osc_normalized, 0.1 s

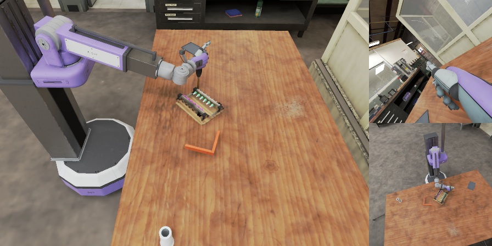R 702 64 983, -13 99 -9, 99 14 1, 0, tips 65 95 80, 22 31 63, 5 28 63, -11 29 67, -28 37 72. Base. Camera 653 -1021 1655, -1 66 -75, 100 2 0

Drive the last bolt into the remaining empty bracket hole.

[0.000, 0.000, -0.005, 0.011, 0.001, 0.000, 1.00, 0.000, 0.000, 0.000, 0.000, 0.000, 0.000, 0.000, 0.000, 0.000, 0.000, 0.000, 0.000, 0.000, 0.000, 0.000, 0.000, 0.000, 0.000]
